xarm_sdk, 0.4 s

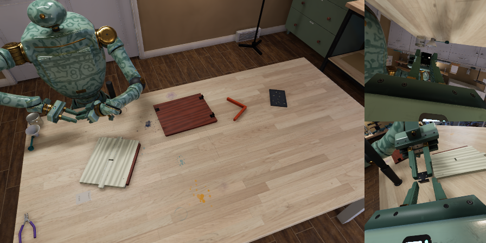R 472 -17 120, 39 84 -38, 91 -42 0, 35. L 482 7 138, -39 -84 -38, 91 -42 0, 23. Base. Camera 1460 238 1030, -64 21 -74, 32 95 -1
right.set_servo_cartesian([472.1, -17.0, 120.3, -179.8, -67.6, 64.9])
right.set_gripper_position(270)
left.set_servo_cartesian([482.1, 6.9, 138.1, 179.9, 67.6, 64.8])
left.set_gripper_position(181)
base.move(0.0, 0.0, 0.0)

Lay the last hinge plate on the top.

right.set_servo_cartesian([470.9, -18.9, 120.9, -179.7, -67.5, 64.7])
right.set_gripper_position(293)
left.set_servo_cartesian([481.9, 7.1, 138.1, 180.1, 67.6, 64.8])
left.set_gripper_position(3)
